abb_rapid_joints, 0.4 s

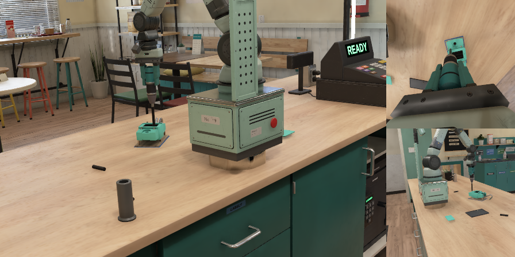R joints -17 21 -10 123 6 36 63, 381 29 245, 0 0 -100, 87 50 0, 36. Camera -1038 1251 552, 68 -69 -26, -72 -69 -5
MoveAbsJ [-17.3,21.0,-9.9,123.4,5.6,35.8,63.5], vmax, fine, tool0;
g_MoveTo 36.2;

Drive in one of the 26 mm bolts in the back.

MoveAbsJ [-17.3,21.0,-9.9,123.5,5.7,35.6,63.4], vmax, fine, tool0;
g_MoveTo 0.2;
